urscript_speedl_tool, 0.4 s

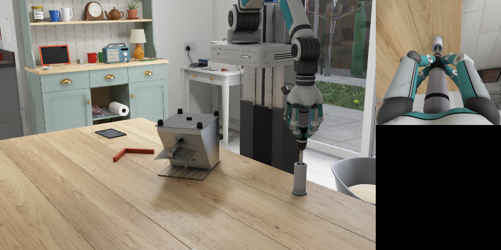R 349 367 1335, 1 100 -1, 87 -1 -48, 24, tips 0 -24 146, 20 -6 146, 11 14 146, -11 15 146, -20 -6 146. Base. Camera 571, -1 24 97, 100 2 0

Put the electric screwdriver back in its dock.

speedl(in_tool([0.001, 0.000, 0.096, 0.00, 0.00, 0.00]), a=5)
rq_move(240)
set_thumb([0.000, 0.000, 0.000])
set_index([0.000, 0.000, 0.000])
set_middle([0.000, 0.000, 0.000])
set_ring([0.000, 0.000, 0.000])
set_little([0.000, 0.000, 0.000])
set_base([0.000, 0.000, 0.000])
